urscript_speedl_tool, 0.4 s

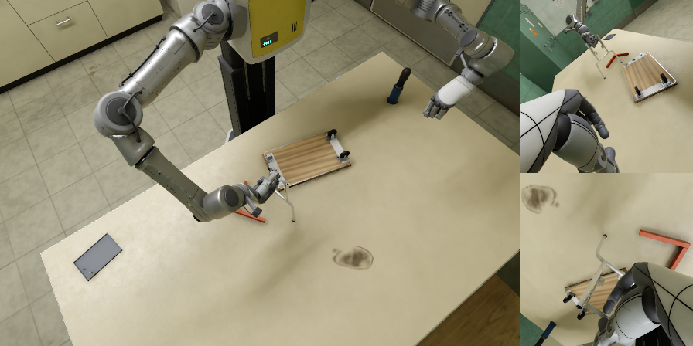R 15 897 465, 70 4 72, -3 100 -3, 0, tips 18 39 122, 19 62 123, 7 47 80, -11 43 71. L 547 895 696, 1 100 0, 83 -1 56, 5, tips 17 -36 122, 19 -67 124, 7 -47 80, -11 -44 71. Base. Camera 1894, -4 88 47, 100 5 0

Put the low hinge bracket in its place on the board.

speedl(in_tool([0.000, 0.004, 0.000, 0.00, 0.00, 0.00]), a=5) # right
rq_move(255) # right
set_thumb([0.001, 0.012, 0.002]) # right
set_index([-0.001, -0.014, 0.001]) # right
set_middle([0.000, 0.000, 0.000]) # right
set_ring([0.000, 0.000, 0.000]) # right
speedl(in_tool([0.000, 0.000, 0.000, 0.00, 0.00, 0.00]), a=5) # left
rq_move(242) # left
set_thumb([0.000, 0.000, 0.000]) # left
set_index([0.000, 0.000, 0.000]) # left
set_middle([0.000, 0.000, 0.000]) # left
set_ring([0.000, 0.000, 0.000]) # left
set_base([0.000, 0.000, 0.000])
